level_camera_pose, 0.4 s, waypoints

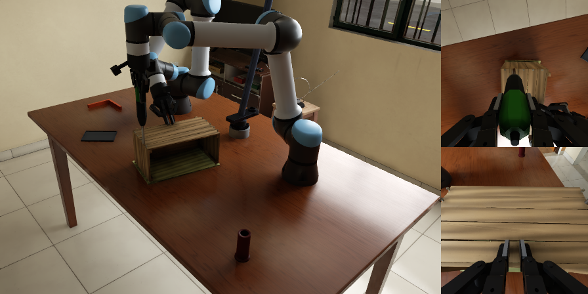R -182 695 1448, 36 70 -61, -86 0 -51, 14. L -259 523 1279, 0 100 0, -51 0 86, 33. Camera 1638, 2 49 87, 100 -4 0
R454674612536570439414500449014 L435631570500600500449500586033

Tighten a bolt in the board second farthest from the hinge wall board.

R455674612536571439414500449014 L435632570499600500449500586023
